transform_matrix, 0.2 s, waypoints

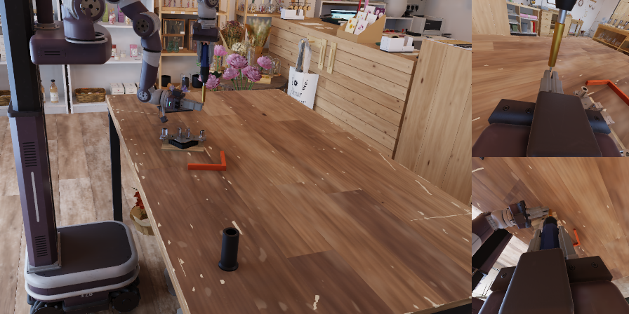R 500 -71 1071, 0 0 -100, 86 -50 0, 33. L 484 -65 881, 85 -52 -12, -52 -85 0, 3. Base. Camera -26 -1707 1426, 35 84 -40, 93 -36 7
right matrix: 0.503 0.864 0.003 0.500 0.864 -0.503 0.000 -0.071 0.002 0.003 -1.000 1.071; gripper: 0.033
left matrix: 0.101 -0.520 0.848 0.484 -0.060 -0.854 -0.516 -0.065 0.993 0.001 -0.118 0.881; gripper: 0.003
base: 0.000 0.000 0.000

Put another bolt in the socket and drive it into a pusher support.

right matrix: 0.503 0.864 0.004 0.493 0.864 -0.503 0.000 -0.078 0.002 0.004 -1.000 1.076; gripper: 0.022
left matrix: 0.201 -0.586 0.785 0.455 -0.164 -0.810 -0.563 -0.078 0.966 -0.016 -0.259 0.872; gripper: 0.007
